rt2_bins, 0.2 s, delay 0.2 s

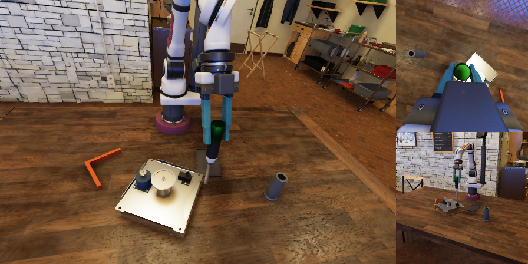R 461 58 1071, 35 7 -93, 18 -98 0, 35. Camera 755 -66 1329, -75 20 -62, 17 98 11

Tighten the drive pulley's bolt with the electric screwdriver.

0 115 97 127 128 127 106 175
